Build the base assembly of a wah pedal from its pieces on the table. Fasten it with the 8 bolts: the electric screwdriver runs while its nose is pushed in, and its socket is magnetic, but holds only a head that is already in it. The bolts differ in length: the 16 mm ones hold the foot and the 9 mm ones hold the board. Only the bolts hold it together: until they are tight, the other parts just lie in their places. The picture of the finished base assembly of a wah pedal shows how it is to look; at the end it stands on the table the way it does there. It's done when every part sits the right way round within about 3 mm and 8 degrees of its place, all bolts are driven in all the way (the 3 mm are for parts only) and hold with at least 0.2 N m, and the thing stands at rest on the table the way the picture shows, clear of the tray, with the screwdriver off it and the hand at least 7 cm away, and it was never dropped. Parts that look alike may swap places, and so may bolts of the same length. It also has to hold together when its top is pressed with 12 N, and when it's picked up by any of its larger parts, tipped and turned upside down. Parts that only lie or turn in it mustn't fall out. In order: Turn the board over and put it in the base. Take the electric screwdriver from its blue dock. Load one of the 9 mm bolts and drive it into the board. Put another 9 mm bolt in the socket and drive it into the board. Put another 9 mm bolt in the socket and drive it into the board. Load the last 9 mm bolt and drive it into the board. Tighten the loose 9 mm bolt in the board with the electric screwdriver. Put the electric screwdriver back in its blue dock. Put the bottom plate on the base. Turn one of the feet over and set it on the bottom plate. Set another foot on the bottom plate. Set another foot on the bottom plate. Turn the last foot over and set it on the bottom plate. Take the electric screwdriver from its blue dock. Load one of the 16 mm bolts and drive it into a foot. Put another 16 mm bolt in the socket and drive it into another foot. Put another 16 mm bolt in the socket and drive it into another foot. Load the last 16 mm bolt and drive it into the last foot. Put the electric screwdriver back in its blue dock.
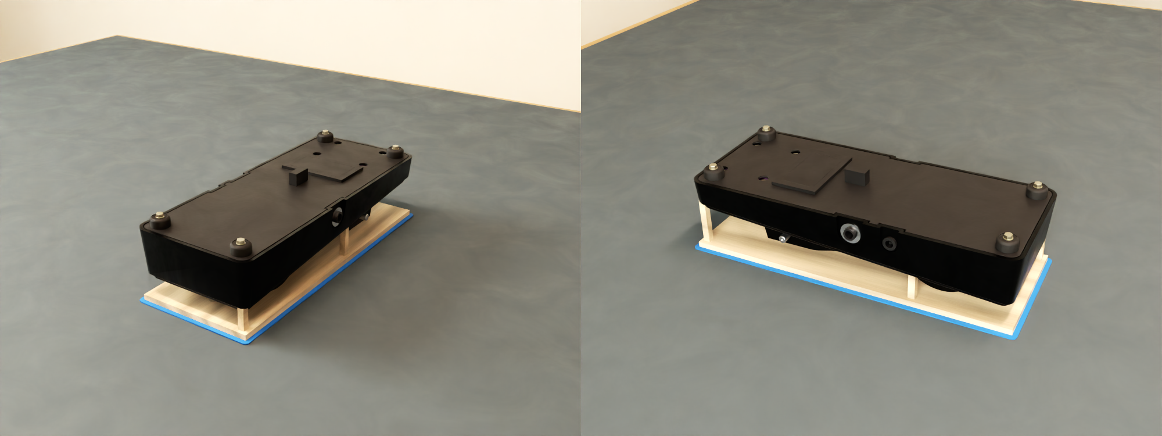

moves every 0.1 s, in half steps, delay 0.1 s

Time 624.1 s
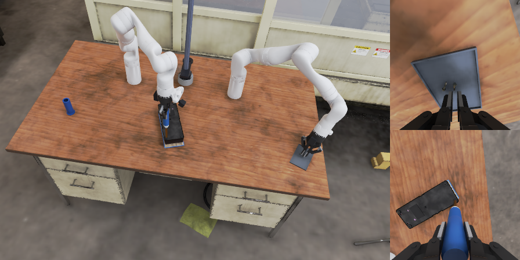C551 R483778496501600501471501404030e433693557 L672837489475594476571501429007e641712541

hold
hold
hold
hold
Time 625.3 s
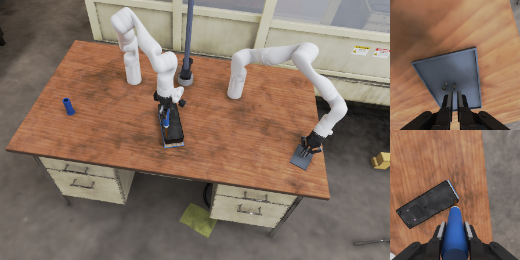C551 R483778496501600501471501404030e433693557 L672837489475594476571501429007e641712541

R500512500
hold
R500512500
hold
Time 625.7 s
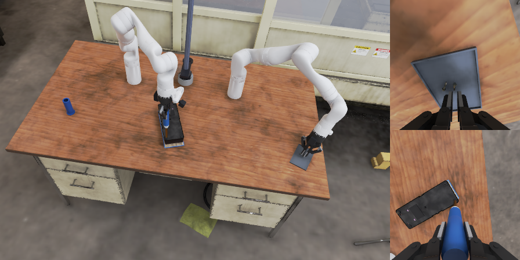C551 R483778496500600501471501404030e433693557 L672837489475594476571501429007e641712541

hold
R498512500
hold
hold
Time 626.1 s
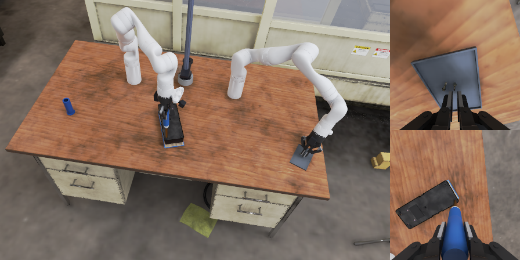C551 R483779496500600501471501404030e433693557 L672837489475594476571501429007e641712541

hold
R500512500
hold
hold
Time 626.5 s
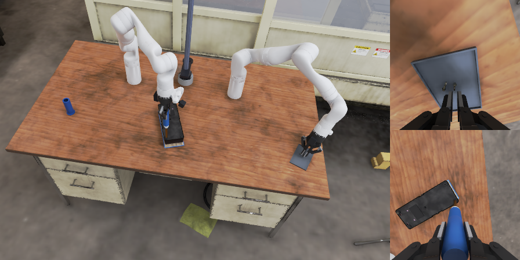C551 R483779496501600501471501404030e433693557 L672837489475594476571501429007e641712541

hold
R500512500
hold
hold
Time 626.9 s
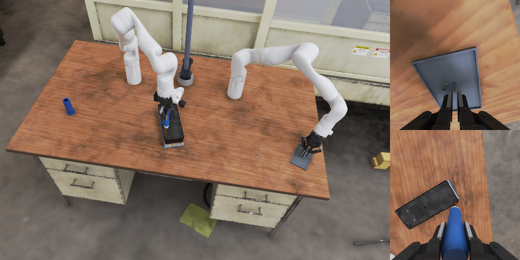C551 R483779496500600501471501404030e433693557 L672837489475594476571501429007e641712541

R500512500
hold
hold
R498514500
